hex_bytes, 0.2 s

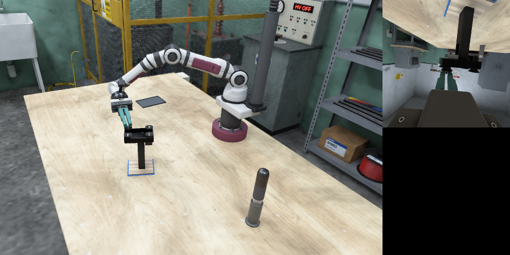R -207 545 942, 36 18 -92, 93 1 37, 6. Camera 728, 3 50 86, 100 -6 0

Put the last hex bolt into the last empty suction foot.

8148028057FE7E8804F4B
